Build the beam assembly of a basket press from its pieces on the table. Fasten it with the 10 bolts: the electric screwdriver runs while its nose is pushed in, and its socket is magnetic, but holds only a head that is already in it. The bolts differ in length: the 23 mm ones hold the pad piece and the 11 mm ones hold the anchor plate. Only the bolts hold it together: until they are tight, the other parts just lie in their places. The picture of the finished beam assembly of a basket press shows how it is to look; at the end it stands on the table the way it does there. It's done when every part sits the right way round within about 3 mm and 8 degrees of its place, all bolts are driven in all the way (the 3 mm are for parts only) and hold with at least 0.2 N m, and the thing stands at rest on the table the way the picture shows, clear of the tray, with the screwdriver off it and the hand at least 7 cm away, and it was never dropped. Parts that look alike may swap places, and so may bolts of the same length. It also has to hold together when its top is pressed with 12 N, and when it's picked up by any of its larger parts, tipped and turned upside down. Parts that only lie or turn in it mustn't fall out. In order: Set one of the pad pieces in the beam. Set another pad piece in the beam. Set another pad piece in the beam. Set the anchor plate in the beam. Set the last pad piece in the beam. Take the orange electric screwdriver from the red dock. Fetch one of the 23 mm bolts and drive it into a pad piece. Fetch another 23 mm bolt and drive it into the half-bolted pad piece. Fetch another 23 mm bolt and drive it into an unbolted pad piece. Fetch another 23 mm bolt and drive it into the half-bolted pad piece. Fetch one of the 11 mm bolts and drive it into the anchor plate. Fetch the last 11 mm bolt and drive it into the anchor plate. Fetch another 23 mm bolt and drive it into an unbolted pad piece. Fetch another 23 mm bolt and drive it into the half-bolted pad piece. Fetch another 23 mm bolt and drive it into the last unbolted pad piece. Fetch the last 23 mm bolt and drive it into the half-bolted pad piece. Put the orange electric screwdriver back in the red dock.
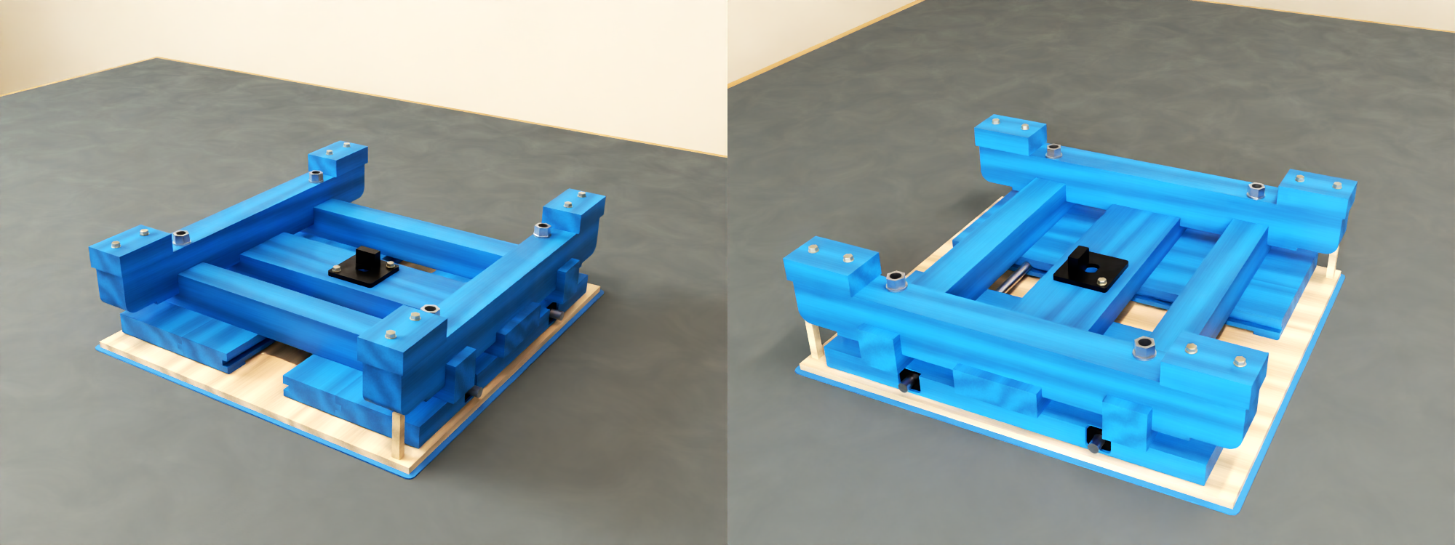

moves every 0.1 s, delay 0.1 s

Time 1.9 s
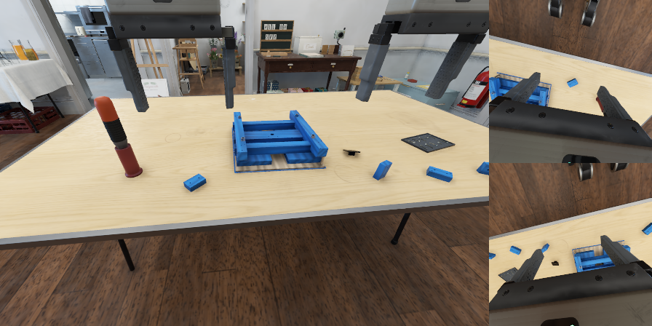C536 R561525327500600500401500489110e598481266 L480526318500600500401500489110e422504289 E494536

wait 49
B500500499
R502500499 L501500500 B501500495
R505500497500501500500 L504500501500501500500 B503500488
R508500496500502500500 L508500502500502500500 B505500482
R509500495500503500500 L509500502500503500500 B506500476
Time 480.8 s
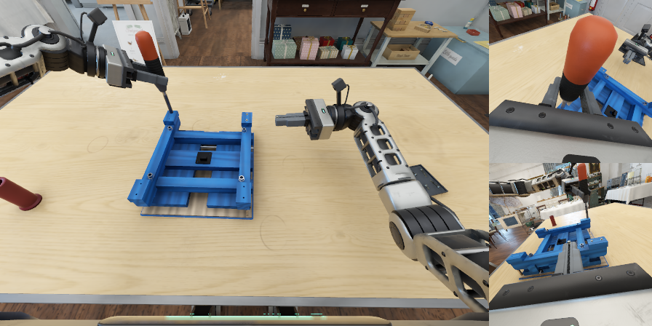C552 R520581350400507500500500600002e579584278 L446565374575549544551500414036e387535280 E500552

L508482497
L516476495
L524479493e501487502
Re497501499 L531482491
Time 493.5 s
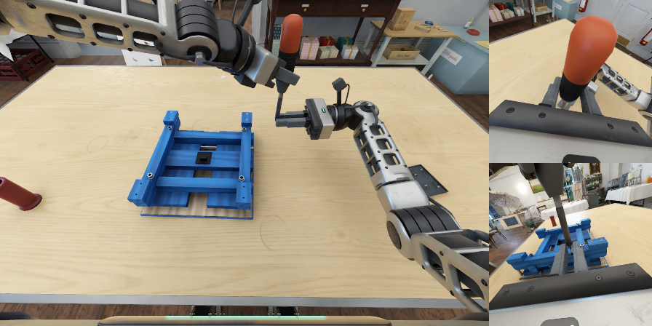C552 R520581350400506499499500600012e578584278 L525552352576550543549499413036e420504300 E500552

R502501500
R505501500
R510500500 L499497500
R515499499499500499500 L497495500
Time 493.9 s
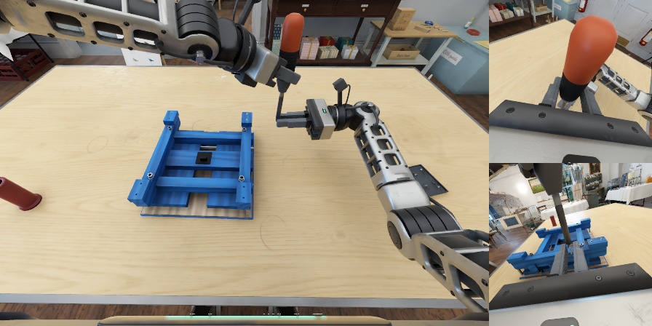C552 R521581350400506499499500600012e579584278 L525551352576549543549499413036e420504300 E500552

R521499496497501496500 L492493502
R527500493494501493500 L486493503
R533502491491501489500 L480492504
R538504489489502486500 L473491505
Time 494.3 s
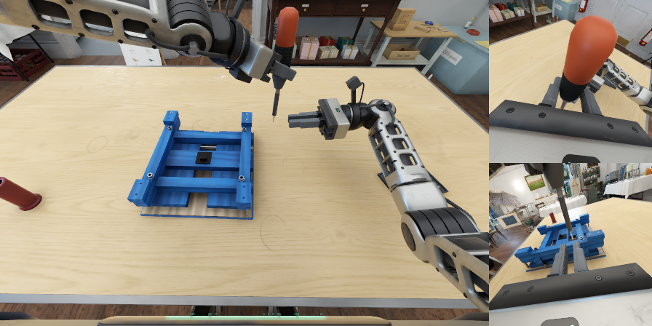C552 R531581349401512500501505600012e585582276 L521549353576550543549499413036e418502298 E500552

R542506486486504483500 L467492507
R545508484484505481500 L462494508
R546510484484507480500 L460495508
R546510485484508479500 L460496509
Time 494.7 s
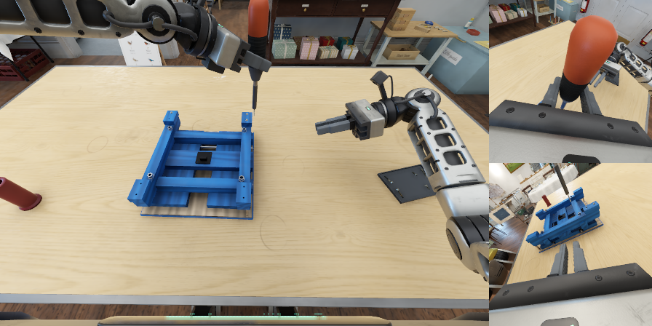C552 R549584343407537501510524597012e599576271 L507546356576550543550499413036e406508293 E500552

R546510484484509479500 L459497509
R546510482485510479500e523482484 L458499509
R546511481486511479500 L458500510501499500500
R547512482488513479500 L459501510
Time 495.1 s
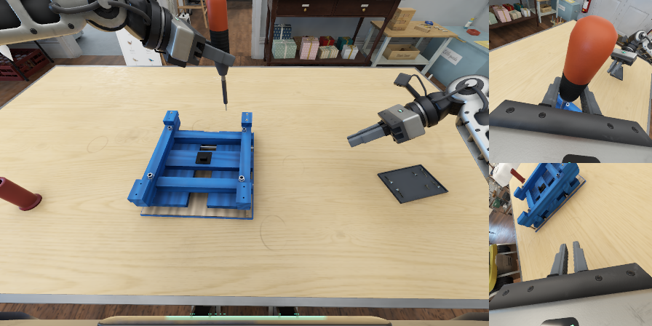C552 R570588336424565501534539586012e611568265 L488545359576549543549499413036e394517286 E500552

R548514482489514479500 L460502509
R549514482489514479500 L460502509
R549513483491515479500 L459503510e490508488
R549512484492516479500 L459505510
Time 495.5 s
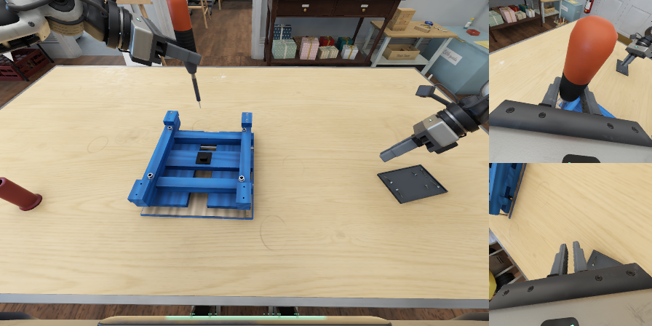C552 R592594328449586501563537568012e620559256 L470547364575549544550500413036e387523280 E500552

R548512485493516480500 L461507509
R547513485495516480500 L464508508
R542515486496515482500 L471509507
R536515488498512485500 L478509505
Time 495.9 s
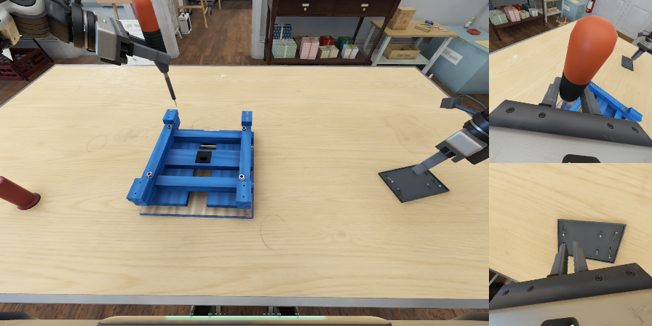C552 R614599319479598501587518545012e626551247 L454549367576549543549500413036e385526277 E500552

R528515491499509488500 L484510503
R519514493499507491500 L490510501
R511512496499504495500 L496508501
R505510498 L500505501
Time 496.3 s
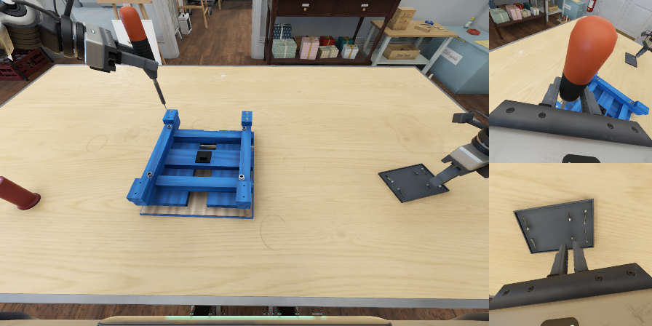C552 R627606315498600500595502530012e628547243 L446554369576549543549500413036e384529276 E500552

R501508499500500499500 L501504500
R499505500 L500502499
R499503500 L500500499
hold
